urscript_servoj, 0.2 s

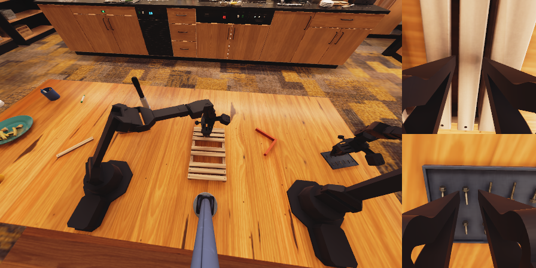R joints -36 4 126 0 50 124, 314 -653 27, 1 0 -100, 35 -94 0, 17. L joints 56 41 60 0 78 -32, 363 27 49, 0 0 -100, 100 4 0, 25. Camera -87 8 659, 58 6 -81, 11 -99 0
servoj([-0.6246, 0.0731, 2.1932, 0.0031, 0.8693, 2.1612]) # right
rq_move(189) # right
servoj([0.9709, 0.7241, 1.0513, -0.0021, 1.3683, -0.5610]) # left
rq_move(159) # left

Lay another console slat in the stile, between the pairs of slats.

servoj([0.9709, 0.7134, 1.0168, -0.0021, 1.4174, -0.5610]) # left
